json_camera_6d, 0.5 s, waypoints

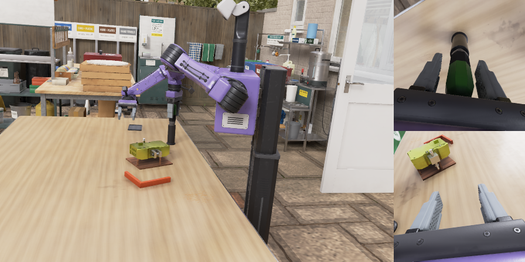R -358 -73 1877, 9 60 -79, -99 -4 -14, 60. L -120 -85 1876, -7 96 25, -38 21 -90, 56. Base. Camera 1320, 7 -96 -25
{"right": {"position": [-0.358, -0.073, 1.877], "rotation": [0.110, -0.799, -0.592, -0.990, -0.036, -0.136], "gripper": 0.060}, "left": {"position": [-0.120, -0.085, 1.876], "rotation": [0.920, 0.165, -0.355, -0.384, 0.208, -0.900], "gripper": 0.056}, "base": [0.000, 0.000, 0.000]}

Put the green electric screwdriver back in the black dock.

{"right": {"position": [-0.358, -0.073, 1.877], "rotation": [0.110, -0.798, -0.592, -0.990, -0.035, -0.136], "gripper": 0.060}, "left": {"position": [-0.120, -0.101, 1.871], "rotation": [0.921, 0.163, -0.355, -0.384, 0.209, -0.899], "gripper": 0.056}, "base": [0.000, 0.000, 0.000]}
